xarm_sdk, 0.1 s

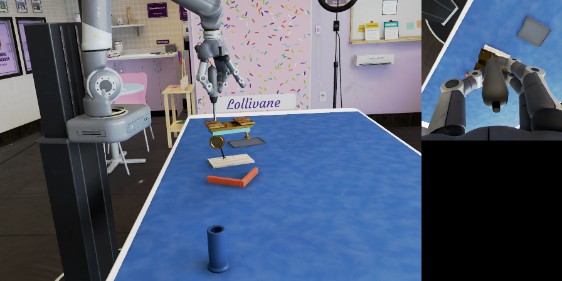R 415 168 283, -1 4 -100, 66 75 2, 18, tips 0 -20 175, 30 18 178, 0 22 177, -30 108 170. Base. Camera 780 -1210 504, -26 92 -28, 96 26 -6
arm.set_servo_cartesian([415.5, 167.6, 283.0, 178.7, -1.8, 139.0])
arm.set_gripper_position(100)
arm.move_thumb(0.0, -19.8, 175.4)
arm.move_index(30.3, 17.6, 177.6)
arm.move_middle(0.0, 21.5, 177.1)
arm.move_ring(-30.3, 107.9, 170.4)
base.move(0.0, 0.0, 0.0)

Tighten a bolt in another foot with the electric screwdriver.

arm.set_servo_cartesian([414.7, 167.3, 279.3, 179.0, -1.8, 138.6])
arm.set_gripper_position(19)
arm.move_thumb(0.0, 0.9, 166.7)
arm.move_index(30.3, 0.4, 170.7)
arm.move_middle(0.0, 1.3, 169.9)
arm.move_ring(-30.3, 108.0, 170.4)
base.move(0.0, 0.1, 0.0)
